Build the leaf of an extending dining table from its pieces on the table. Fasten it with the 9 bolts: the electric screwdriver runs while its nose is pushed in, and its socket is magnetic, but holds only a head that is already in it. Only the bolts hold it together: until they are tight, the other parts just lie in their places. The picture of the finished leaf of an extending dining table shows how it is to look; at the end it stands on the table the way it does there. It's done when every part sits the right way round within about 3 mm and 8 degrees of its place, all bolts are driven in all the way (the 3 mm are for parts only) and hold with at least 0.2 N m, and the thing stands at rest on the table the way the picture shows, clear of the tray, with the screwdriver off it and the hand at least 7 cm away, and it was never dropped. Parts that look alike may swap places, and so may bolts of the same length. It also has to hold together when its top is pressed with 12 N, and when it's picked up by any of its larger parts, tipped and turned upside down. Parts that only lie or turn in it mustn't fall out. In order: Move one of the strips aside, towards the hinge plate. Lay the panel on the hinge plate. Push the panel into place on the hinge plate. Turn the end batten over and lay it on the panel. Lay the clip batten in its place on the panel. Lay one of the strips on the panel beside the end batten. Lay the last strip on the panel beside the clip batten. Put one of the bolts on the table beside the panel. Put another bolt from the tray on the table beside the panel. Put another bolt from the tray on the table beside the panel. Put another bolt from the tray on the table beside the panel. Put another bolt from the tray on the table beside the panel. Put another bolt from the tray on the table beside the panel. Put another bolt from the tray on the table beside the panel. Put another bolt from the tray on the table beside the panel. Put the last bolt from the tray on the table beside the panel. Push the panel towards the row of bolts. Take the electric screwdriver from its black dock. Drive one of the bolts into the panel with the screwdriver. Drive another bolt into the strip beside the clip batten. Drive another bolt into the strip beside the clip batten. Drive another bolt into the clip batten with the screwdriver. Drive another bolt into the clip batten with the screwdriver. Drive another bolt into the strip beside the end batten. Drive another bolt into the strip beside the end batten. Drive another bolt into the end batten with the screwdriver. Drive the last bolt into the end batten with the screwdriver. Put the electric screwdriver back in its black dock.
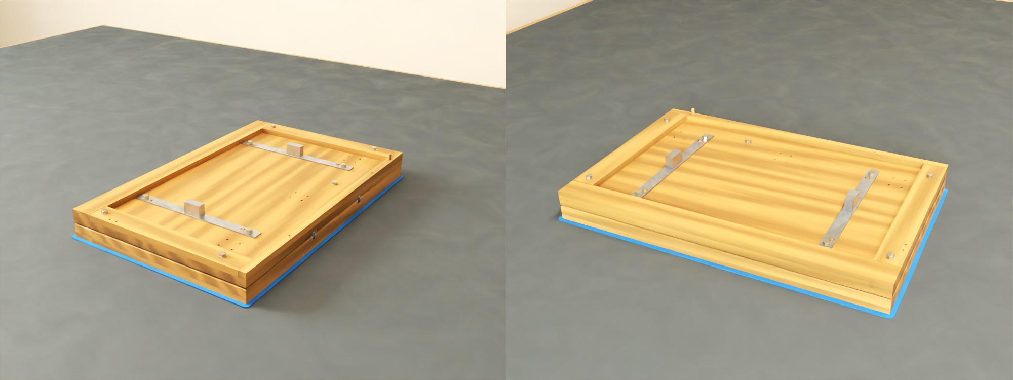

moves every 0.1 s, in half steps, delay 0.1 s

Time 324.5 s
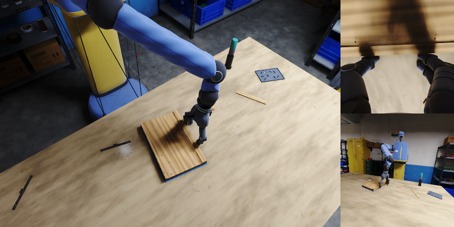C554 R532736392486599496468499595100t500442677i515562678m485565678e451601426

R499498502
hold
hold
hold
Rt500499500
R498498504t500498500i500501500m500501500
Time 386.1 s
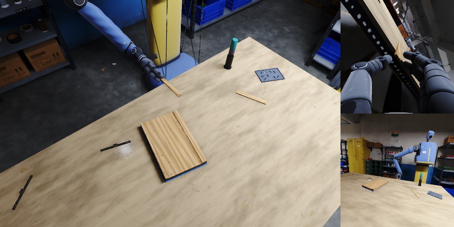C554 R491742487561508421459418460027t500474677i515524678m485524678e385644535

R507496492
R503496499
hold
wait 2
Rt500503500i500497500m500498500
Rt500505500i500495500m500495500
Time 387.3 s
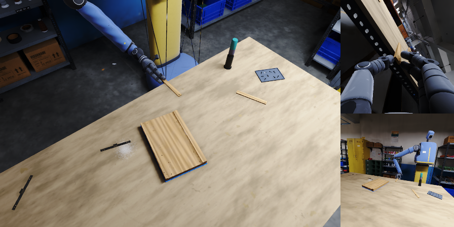C554 R492742485561509421459418459013t500482677i515517678m485518678e384644536

Rt500505500i500494500m500495500
Rt500505500i500494500m500495500
Rt500505500i500494500m500495500
Rt500505500m500495500
Rt500502499i500497499m500499500
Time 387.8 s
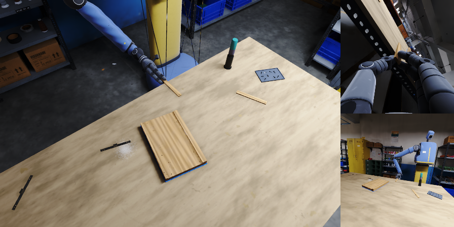C554 R492742485561509421459418459000t500489677i515510679m485510678e384644536

Rt500509496i500492496m500495497
Rt500515492i500486493m500490495
Rt500519490i500484492m500488494
Rt500517491
Ri500483493m500492497
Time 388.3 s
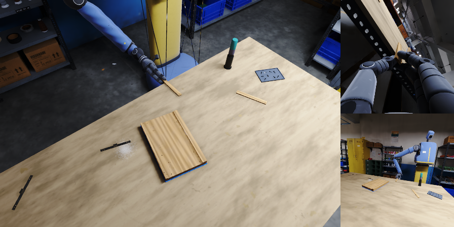C554 R492742485561509421459418459000t500492676i515509678m485503675e384644536

R499494502t500517492i500484493
R499490502e490498509
R499484502496500505500
R498478504492500510500t500517491e486488507
R499472502483498521500i500483492
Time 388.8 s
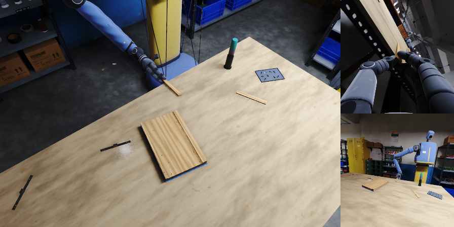C554 R492740485561508421461417461000t500492676i515509678m485503675e383644537

R499470502476496531500
R499470502471496540500
R497474501467494543500
R499480502466494542500
R502482501466494542500
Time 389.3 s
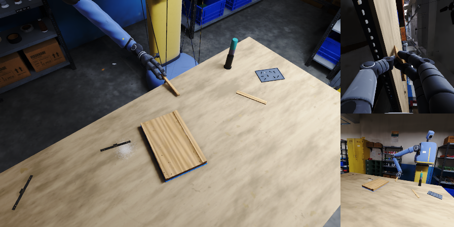C554 R491734485561509421491402482000t500493675i515509678m485503675e380638537

R502484501465496544500
R500486500465496544500
R501488503466496542500
R501488503466494542500
R503488503465494544500e503492493
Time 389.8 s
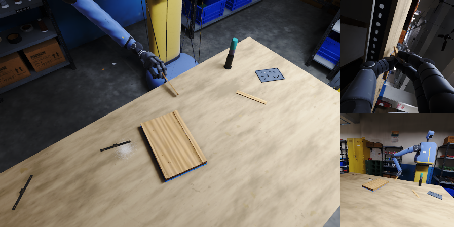C554 R492731485561508421530406513000t500493675i515509678m485503675e379637536

R503490503467496545500
R503492503467496543500
R501494503467496543500
R501494503466494542500
R502494505466494542500e493504506
